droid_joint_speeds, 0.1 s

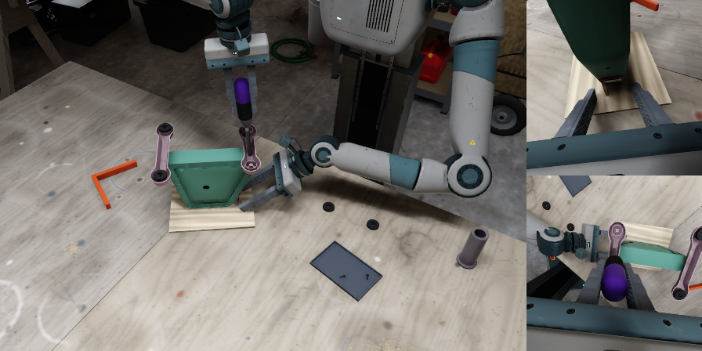R joints 97 32 -86 110 -79 92 -138, 538 -99 326, -4 7 -100, 60 -80 -8, 33. L joints 35 23 -75 108 -165 46 31, 537 -110 22, 48 -65 -59, -81 -59 0, 66. Torso joints 747. Base. Camera 1266 409 976, -61 -38 -70, -53 85 0

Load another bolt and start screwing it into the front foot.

[-0.03, 0.01, -0.01, 0.01, -0.03, -0.02, -0.01, 1.00, 0.00, 0.00, 0.00, -0.01, 0.00, 0.00, 0.00, 0.48, 0.000, 0.000, 0.000, 0.00]
